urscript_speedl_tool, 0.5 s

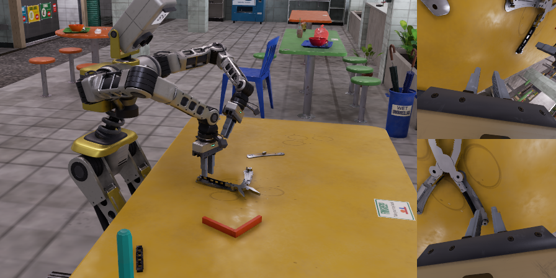R 6 682 1558, 1 100 2, -65 2 -76, 23. L 77 640 1845, -38 81 -44, -33 -57 -76, 28. Base. Camera 747, 0 34 94, 100 -1 0

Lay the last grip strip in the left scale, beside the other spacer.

speedl(in_tool([0.064, 0.215, -0.001, -0.01, 0.00, 0.37]), a=5) # right
rq_move(190) # right
speedl(in_tool([0.000, 0.000, 0.000, 0.00, 0.00, 0.00]), a=5) # left
rq_move(191) # left
set_base([0.000, 0.000, 0.000])
